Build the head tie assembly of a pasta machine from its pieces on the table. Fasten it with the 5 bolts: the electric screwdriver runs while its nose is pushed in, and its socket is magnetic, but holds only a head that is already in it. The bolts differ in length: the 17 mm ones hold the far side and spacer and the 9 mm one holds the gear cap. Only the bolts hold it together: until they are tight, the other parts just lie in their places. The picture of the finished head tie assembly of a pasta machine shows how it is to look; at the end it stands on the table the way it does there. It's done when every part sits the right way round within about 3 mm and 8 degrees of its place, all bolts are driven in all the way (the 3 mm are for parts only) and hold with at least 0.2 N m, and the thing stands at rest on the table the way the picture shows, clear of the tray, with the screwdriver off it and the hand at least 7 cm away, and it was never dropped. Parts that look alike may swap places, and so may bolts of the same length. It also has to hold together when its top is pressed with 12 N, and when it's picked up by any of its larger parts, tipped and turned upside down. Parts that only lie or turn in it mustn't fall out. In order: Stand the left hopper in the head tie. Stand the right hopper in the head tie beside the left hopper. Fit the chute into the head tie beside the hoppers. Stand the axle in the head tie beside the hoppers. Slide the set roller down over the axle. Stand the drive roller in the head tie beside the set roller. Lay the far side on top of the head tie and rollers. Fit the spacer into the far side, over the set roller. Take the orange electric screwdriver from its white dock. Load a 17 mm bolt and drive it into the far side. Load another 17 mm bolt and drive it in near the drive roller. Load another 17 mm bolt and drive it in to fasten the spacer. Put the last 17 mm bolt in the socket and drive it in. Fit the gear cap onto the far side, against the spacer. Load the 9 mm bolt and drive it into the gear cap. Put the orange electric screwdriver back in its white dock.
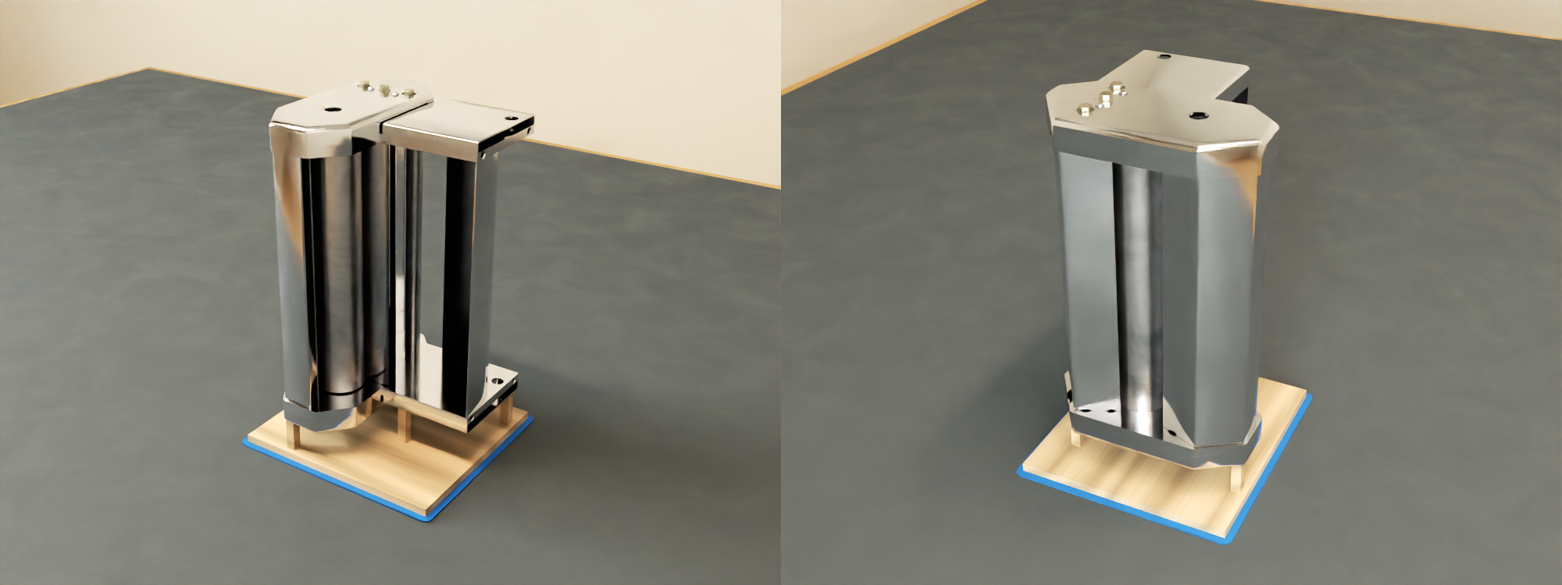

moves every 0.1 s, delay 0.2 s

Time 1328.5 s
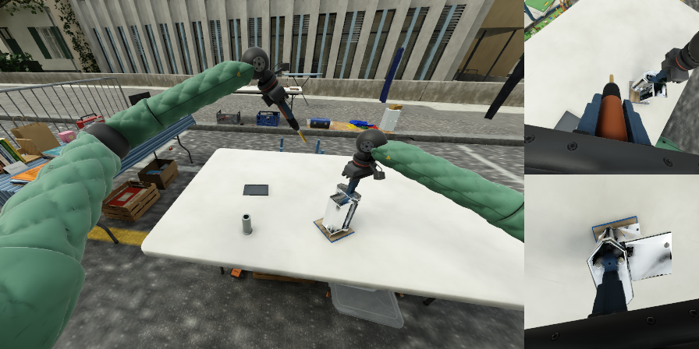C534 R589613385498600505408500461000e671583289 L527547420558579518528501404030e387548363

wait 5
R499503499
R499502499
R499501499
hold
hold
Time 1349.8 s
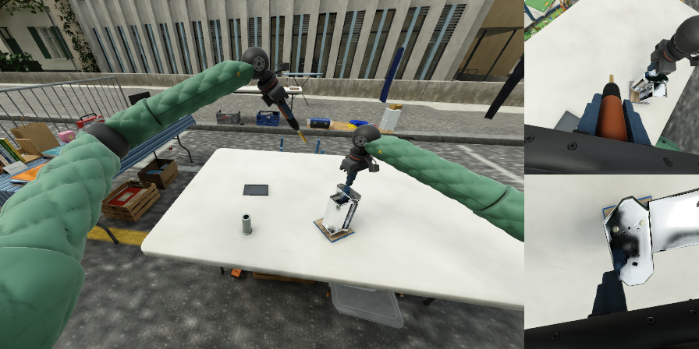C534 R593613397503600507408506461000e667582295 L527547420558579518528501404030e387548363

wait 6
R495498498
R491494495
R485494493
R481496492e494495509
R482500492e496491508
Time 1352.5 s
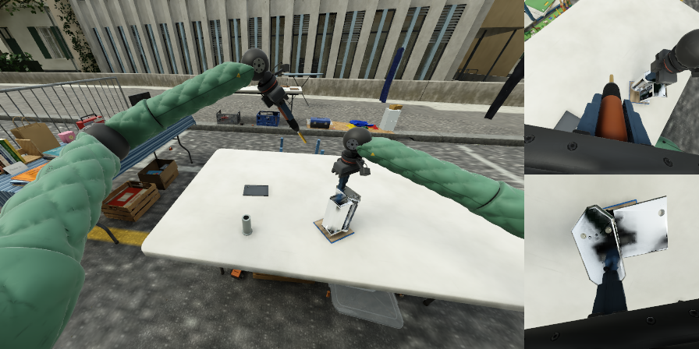C534 R583614393503600507408506461000e666579298 L527548420558579518528501404030e387549363

R499501499
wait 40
R498500497
R495497492
R491496486
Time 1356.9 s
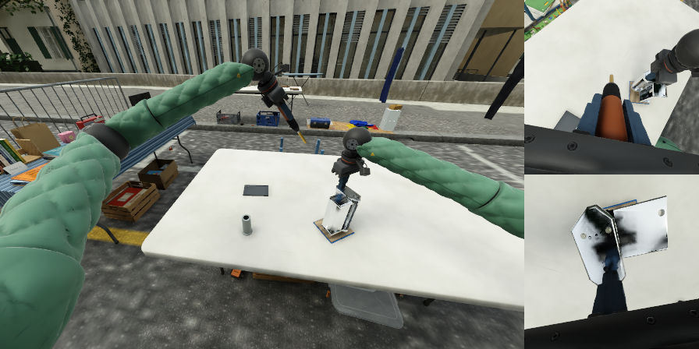C534 R583614393503600507408506461000e666579298 L527548420558579518528501404030e387549363

R487496482
R487498482
R489502486
R493504492
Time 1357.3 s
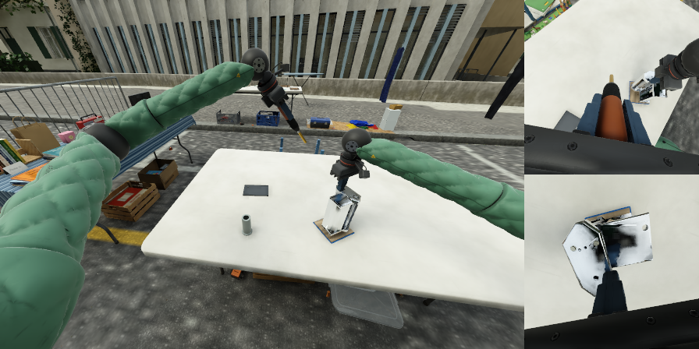C534 R579613387503600507408506461000e666579297 L527548420558579518528501404030e386549363

R496502497
R498500499
hold
hold
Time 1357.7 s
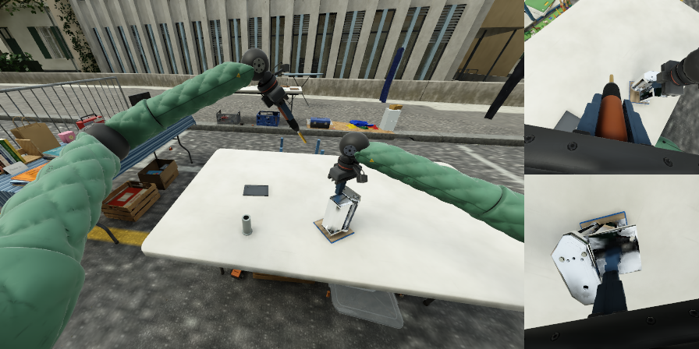C534 R577615385503600507408506461000e667580296 L527548420558579518528501404030e387549363

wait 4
R499499499
R499500499
R499501499
hold
hold
hold
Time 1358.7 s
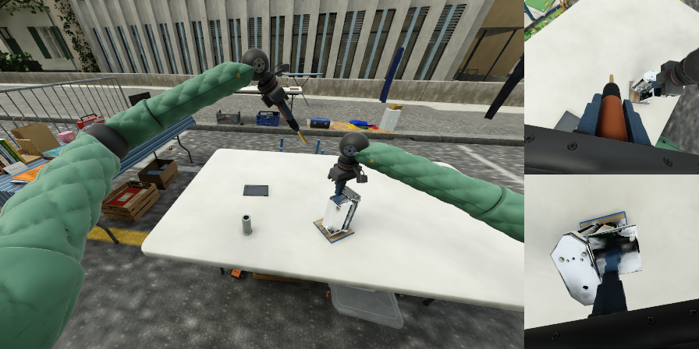C534 R577615385503600507408506461000e667581296 L527548420558579518528501404030e387549363

hold
R499500499
hold
hold
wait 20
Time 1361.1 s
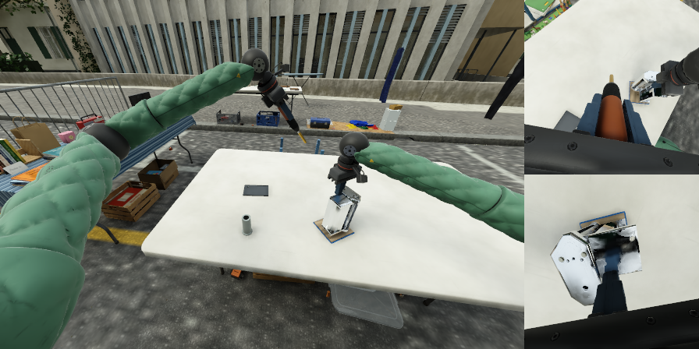C534 R577615385503600507408506461000e667581296 L527548420558579518528501404030e387549363

hold
hold
hold
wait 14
R499500498
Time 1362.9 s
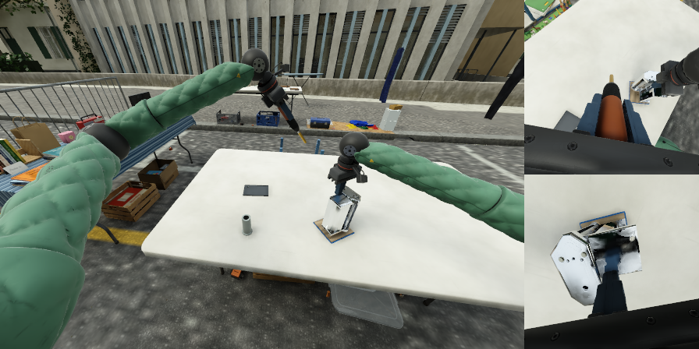C534 R577615385503600507408506461000e667581296 L527548420558579518528501404030e387549363

R502497493
R505495486
R508495480
R509496478
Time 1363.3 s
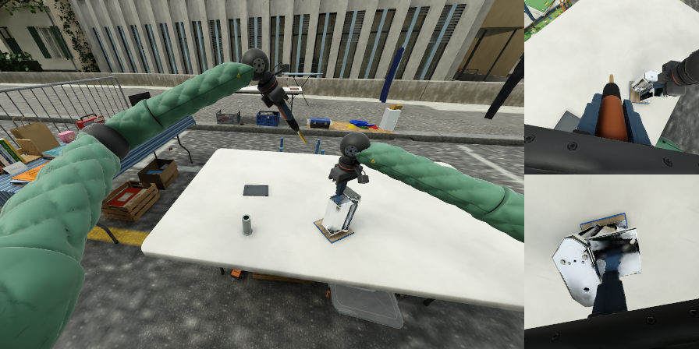C534 R578614383503600507408506461000e667580295 L527549420558579518528501404030e387549362

R507499480
R506501484
R503501491
hold
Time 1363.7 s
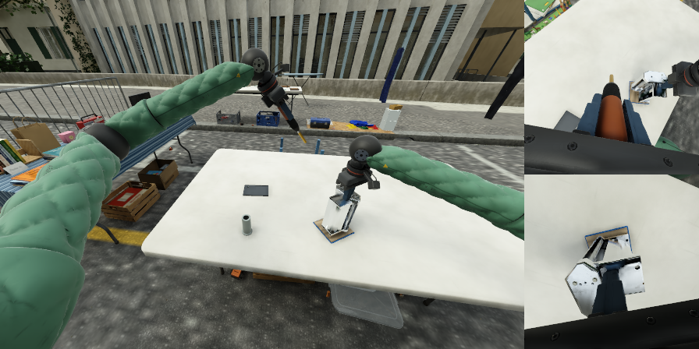C534 R581614374503600508408506461000e672579289 L527548420558579518528501404030e386549363

hold
hold
hold
hold
hold
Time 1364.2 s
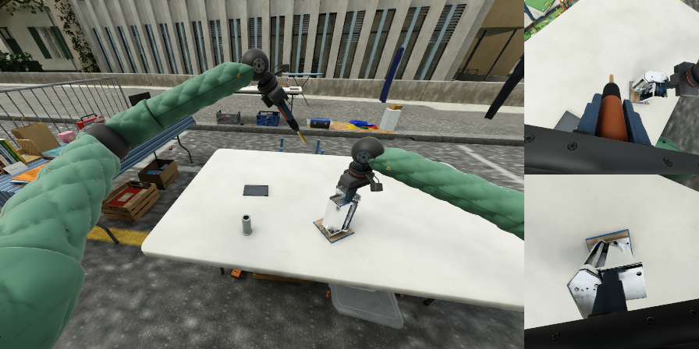C534 R582614373503600507408506461000e673579286 L527548420558579518528501404030e387549363

hold
R498499499
R498500499
R499501499
hold
R499501499
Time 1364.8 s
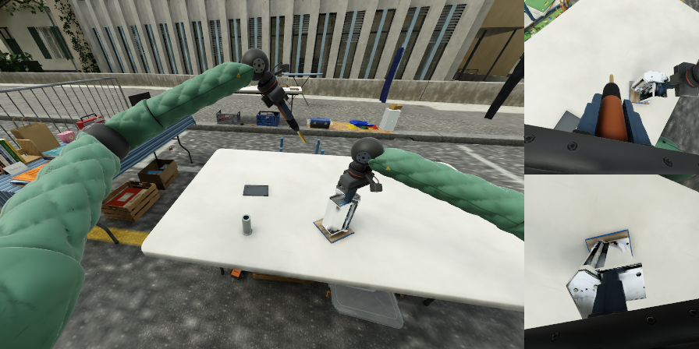C534 R582615373503600507408506461000e673580287 L527548420558579518528501404030e387549363

hold
hold
R499500499
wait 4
Re497509503
hold
hold
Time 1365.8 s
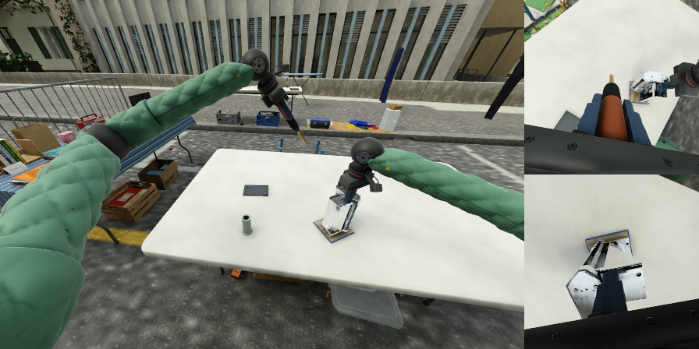C534 R582615373503600507408506461000e673580287 L527548420558579518528501404030e387549363

hold
hold
hold
hold
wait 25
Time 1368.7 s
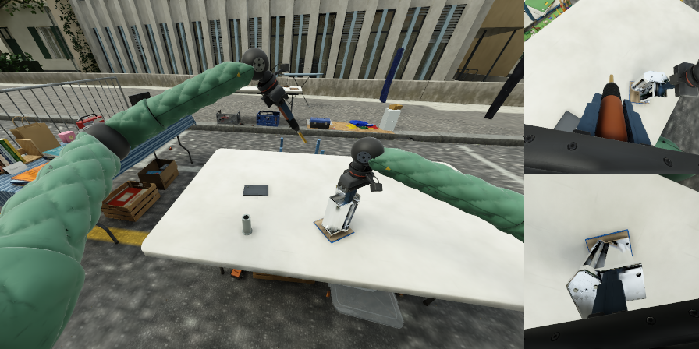C534 R582614373503600507408506461000e673581287 L527548420558579518528501404030e387549363

hold
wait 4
R499495499
R500489501
R503489508
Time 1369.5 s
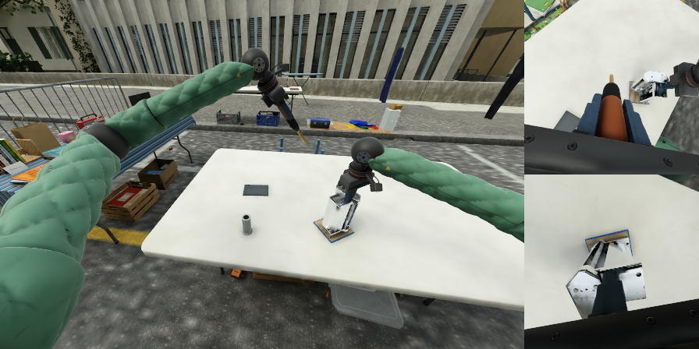C534 R582614373503600507408506461000e673581287 L527548420558579518528501404030e387549363

R507494514
R509497517
R508498517
R506501513
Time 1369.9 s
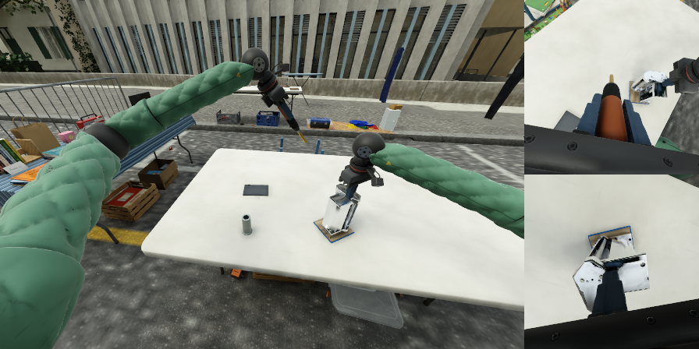C534 R584612377503600507408506461000e672579288 L527548420558579518528501404030e387549363

R504504508
R502503504
hold
hold
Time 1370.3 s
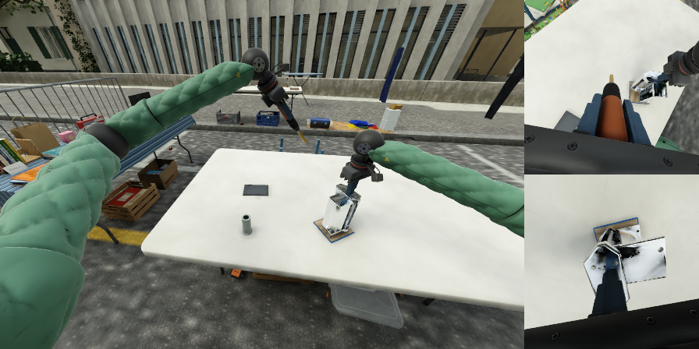C534 R587613383503600507408505461000e671580289 L527548420558579518528501404030e387549363

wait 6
R498500499
hold
hold
hold
R499500499
hold
R499501499
hold
hold
hold
hold
hold
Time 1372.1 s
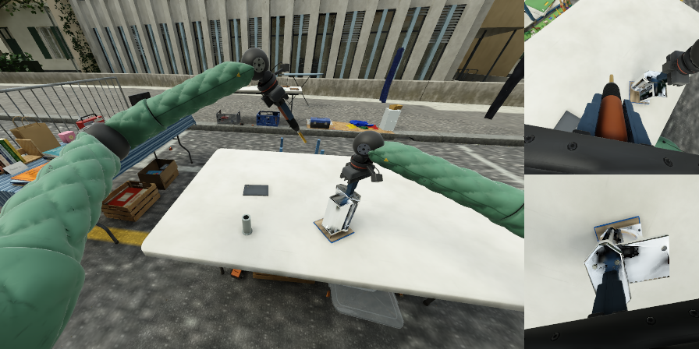C534 R588613384503600507408506461000e671580289 L527548420558579518528501404030e387549363

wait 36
R501498500
R505496501
R508496502
R509499503
R506500502
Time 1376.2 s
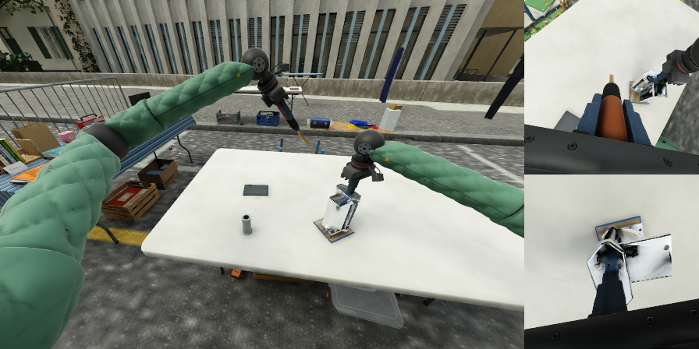C534 R589613384503600507408506461000e672580289 L527548420558579518528501404030e387549363

hold
hold
hold
hold
hold
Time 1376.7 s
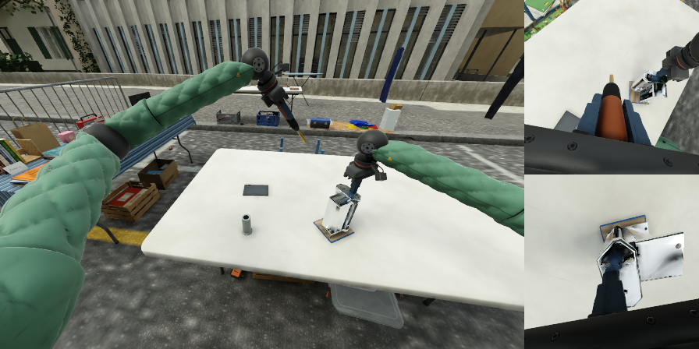C534 R592613385503600507408506461000e672579288 L527548420558579518528501404030e386549363

hold
hold
R499499499
R499500499
hold
R499501499
hold
R499500499
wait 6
Re496508504
hold
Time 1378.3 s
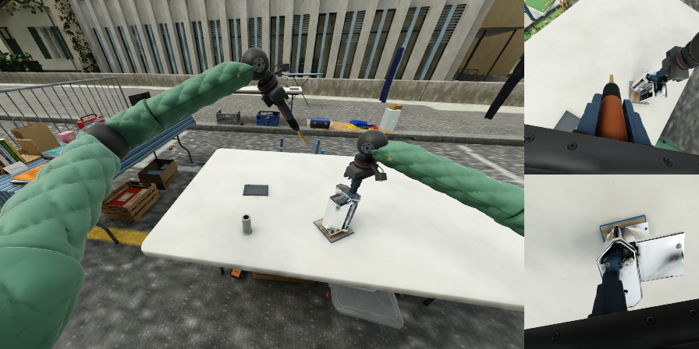C534 R592613385503600507408506461000e672579288 L527548420558579518528501404030e387549363

hold
hold
hold
hold
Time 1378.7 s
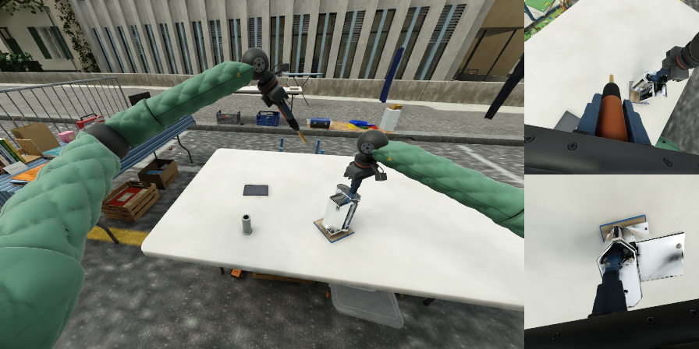C534 R592613385503600507408506461000e672581288 L527548420558579518528501404030e387549363

hold
hold
hold
hold
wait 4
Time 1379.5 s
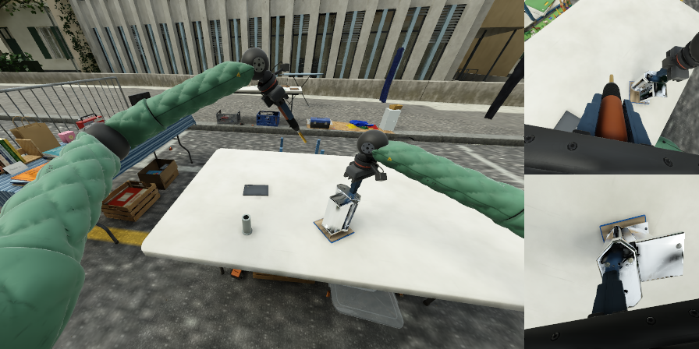C534 R592613385503600507408506461000e672581288 L527548420558579518528501404030e387549363

hold
hold
hold
hold
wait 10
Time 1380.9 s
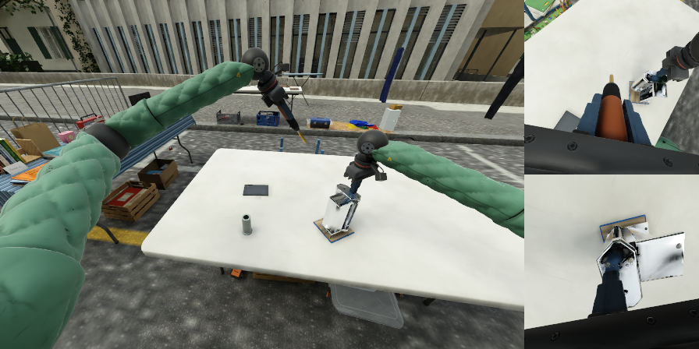C534 R592613385503600507408506461000e672581288 L527548420558579518528501404030e387549363

hold
hold
hold
hold
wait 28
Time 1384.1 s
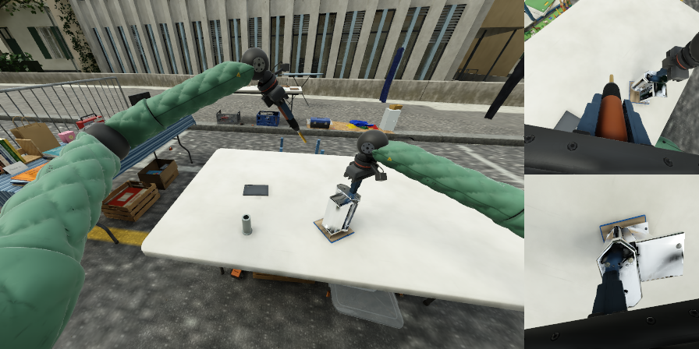C534 R592613385503600507408506461000e672581288 L527548420558579518528501404030e387549363

hold
hold
hold
hold
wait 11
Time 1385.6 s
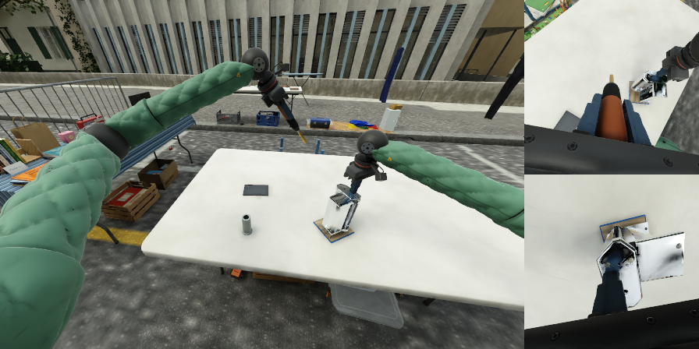C534 R592613385503600507408506461000e672581288 L527548420558579518528501404030e387549363

hold
R497499499500500501500
R494496498
R492496498499500502500
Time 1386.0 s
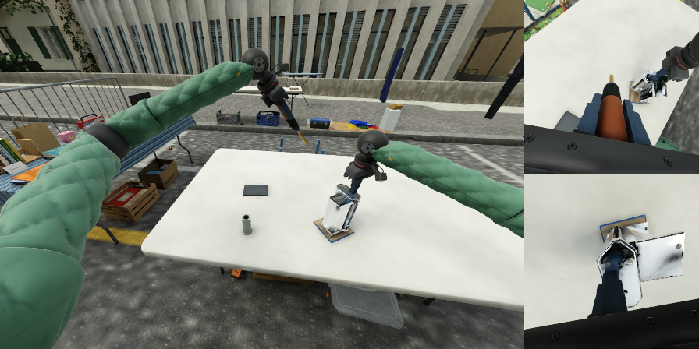C534 R592613385503600507408505461000e672581288 L527548420558579518528501404030e387549363

R491499498499500503500
R492501498499500503500
hold
hold
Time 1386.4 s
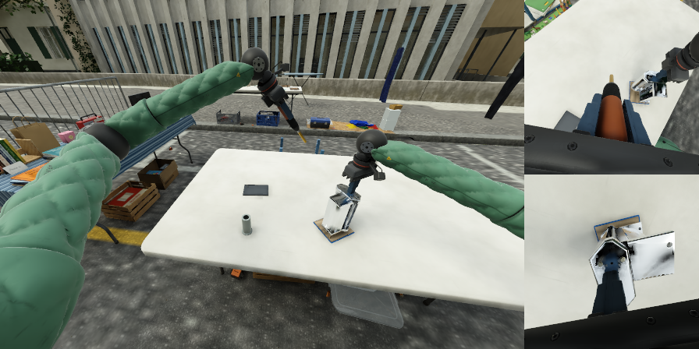C534 R589613384499600506408502461000e672581288 L527548420558579518528501404030e387549363

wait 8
R499500499
hold
hold
hold
hold
hold
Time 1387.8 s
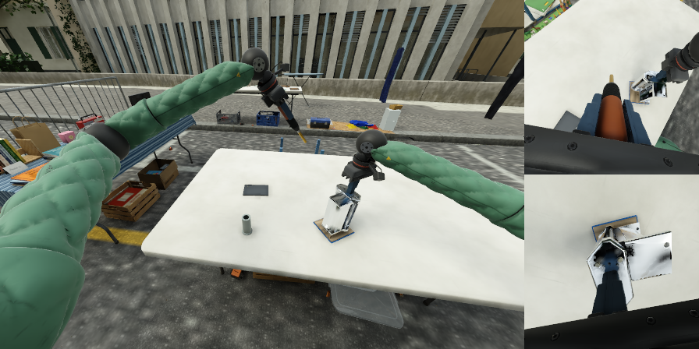C534 R589613385498600506408501461000e672581289 L527548420558579518528501404030e387549363

hold
R499501499
hold
hold
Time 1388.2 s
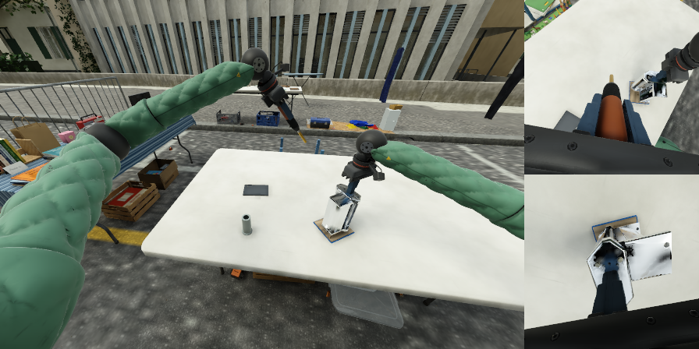C534 R589613385498600506408501461000e672582289 L527548420558579518528501404030e387549363

hold
hold
hold
hold
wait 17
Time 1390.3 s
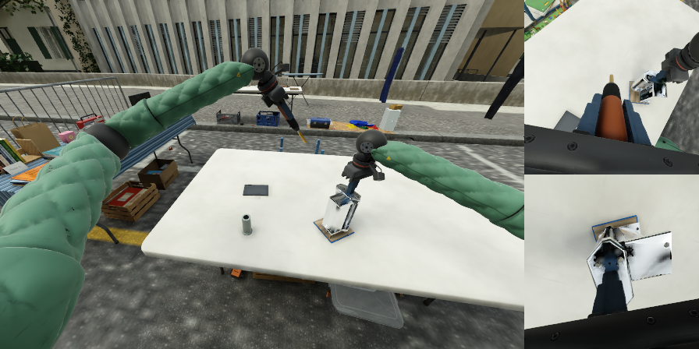C534 R589613385498600506408501461000e672582289 L527548420558579518528501404030e387549363

hold
hold
hold
hold
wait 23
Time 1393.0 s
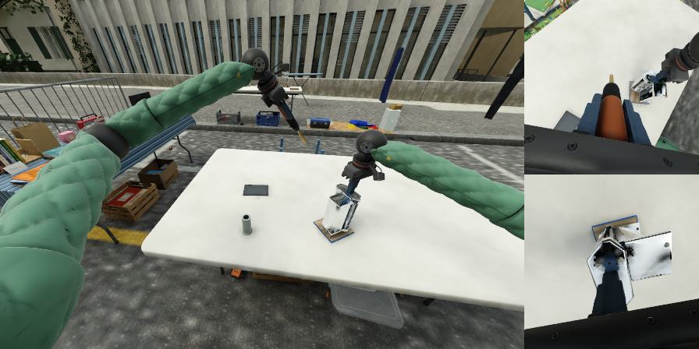C534 R589613385498600506408501461000e672582289 L527548420558579518528501404030e387549363

hold
hold
hold
hold
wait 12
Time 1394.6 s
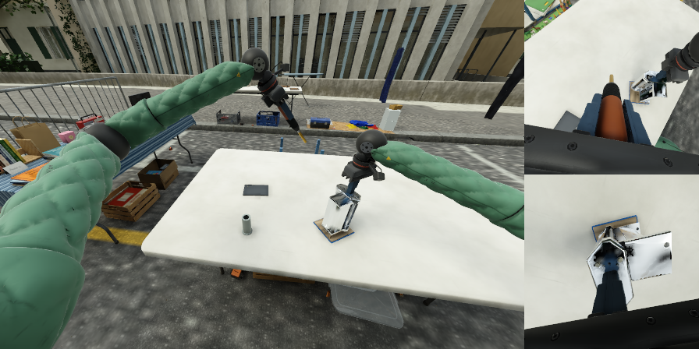C534 R589613385498600506408501461000e672582289 L527548420558579518528501404030e387549363

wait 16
R499499499 L497498499
R499491499 L490497498
R499481499 L481497498
R497472499 L468497499
R495468500 L458498500
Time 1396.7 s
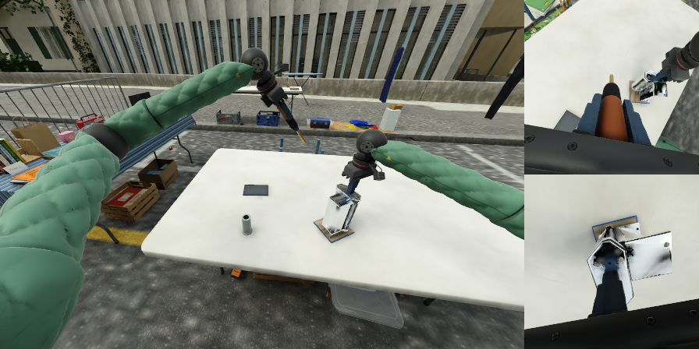C534 R589612384498600505408501461000e671581289 L526548420558579518528501404030e385549362

R487469506500502500500e490482520 L453498500
R479472513499504500514e484479528 L451498499
R468478521499505500506e476477537 L448498498
R460486525499505500507e470479542 L448498498
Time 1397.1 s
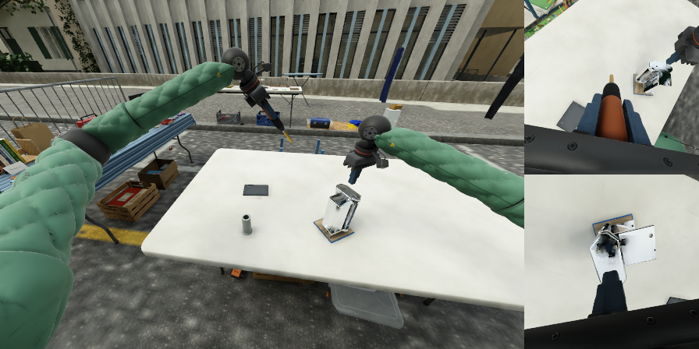C534 R586600386498600506407500462000e670575293 L510548420559579518528501404030e373551357

R458490528500504500500 L448498498
R456492529500504500500 L447497497
R457494529500504500500 L449497497
R458498528500503500504 L450498498e476503479
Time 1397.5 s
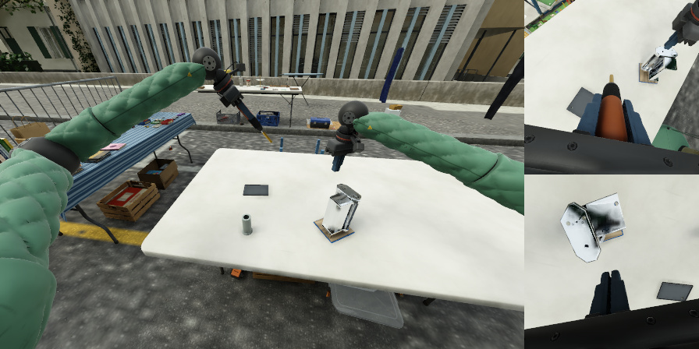C534 R571593397499600504405500469004e660566309 L487548420559579518528501404030e358553346

R458501528500503500500 L450497499
R458502528500504500500 L450497500
R458505527500504500500 L454499499
R459506527501503500503 L459498498
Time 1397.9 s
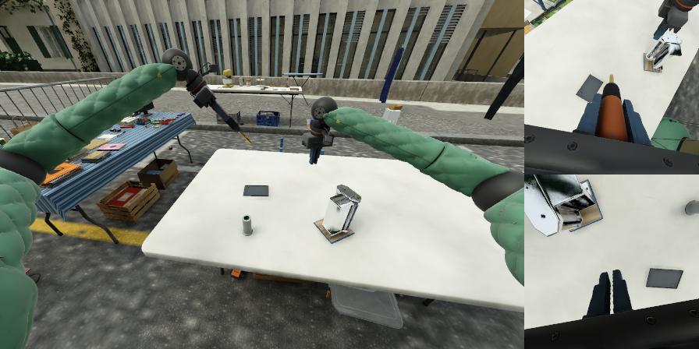C534 R552594411499600503403500474006e643565325 L464549420559579518528501404030e345556334

R460510527501503500500 L472499497
R460512526501503500500 L483498498
R460515526500503500500 L493497498
R463516525500503500500
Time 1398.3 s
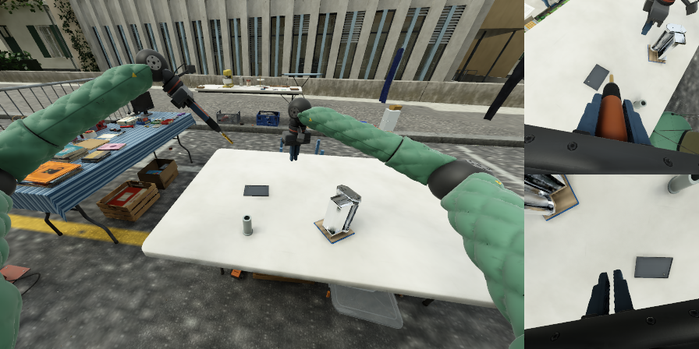C534 R534597423500600503402500479008e626565337 L446549420559579518528501404030e337557325

R461518525501503500500
R461518525501503500503
R463518523501503500500
R465521523501503500500
